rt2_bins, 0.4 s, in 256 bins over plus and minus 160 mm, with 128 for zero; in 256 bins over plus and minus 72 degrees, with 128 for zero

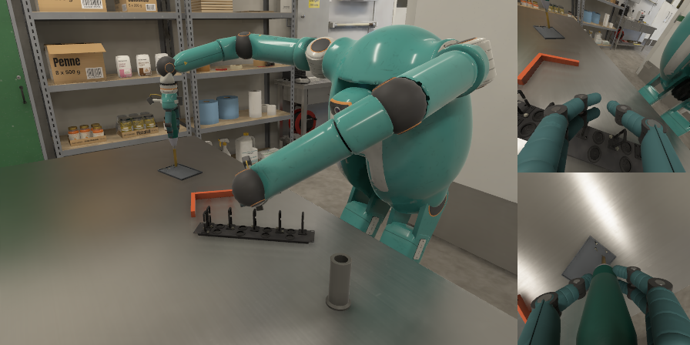R 458 -597 904, 2 -3 -100, -53 -85 2, 26, tips 0 -22 145, 12 20 146, -12 21 146. L 438 -9 863, -52 -71 -47, -85 48 23, 8, tips 0 13 146, 12 -12 147, -12 -12 146. Base. Camera 889 732 1259, -48 -80 -36, -85 52 -2

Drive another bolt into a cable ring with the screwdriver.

0 128 128 128 128 128 141 233 128 128 128 128 128 128 128 128 128 128 128 128 128 128 128 238 128 128 128 128 128 128 128 128 128 128 128 128
